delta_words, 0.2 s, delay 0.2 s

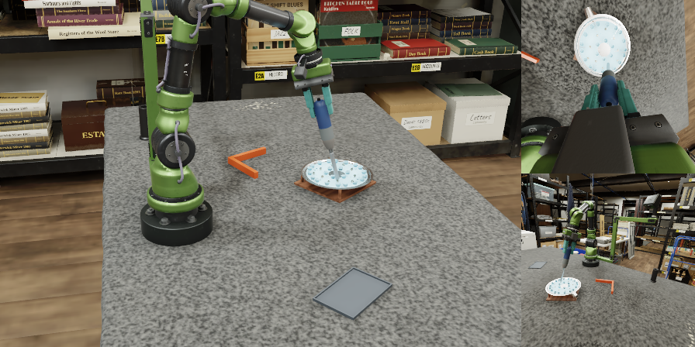R 158 542 1523, 27 96 -1, 95 -27 -13, 34. Camera 1534, 0 43 90, 100 -1 0

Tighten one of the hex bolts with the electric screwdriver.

R left 2 up 1 near 1 tipright 1 close 34
